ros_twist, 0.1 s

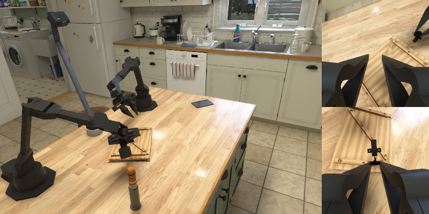R 395 -121 127, -19 59 -79, 78 57 24, 16. L 325 22 197, 64 3 -77, -25 -94 -24, 25. Camera 1051 -849 784, -48 76 -44, 86 51 -5

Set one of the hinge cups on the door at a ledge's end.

right_twist: {linear: {x: 0.039, y: 0.219, z: 0.014}, angular: {x: 0.33, y: -0.15, z: 0.70}}
right_gripper: {position: 0.012}
left_twist: {linear: {x: 0.035, y: -0.055, z: -0.031}, angular: {x: 0.45, y: -0.17, z: -0.59}}
left_gripper: {position: 0.025}
